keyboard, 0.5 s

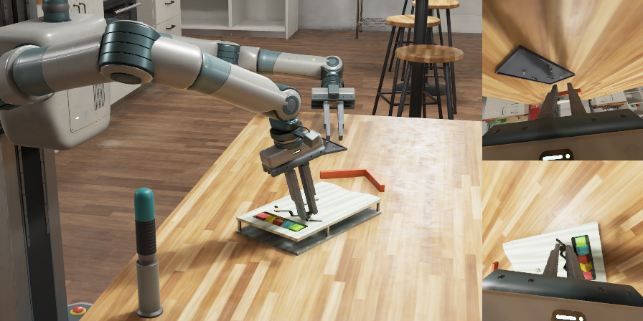R 136 658 1611, 24 96 11, -88 27 -39, 16. L 263 678 2232, -4 57 -82, 100 0 -5, 25. Base. Camera 720, 0 32 95, 100 1 0

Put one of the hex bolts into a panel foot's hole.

R> x16 L> a1 f1
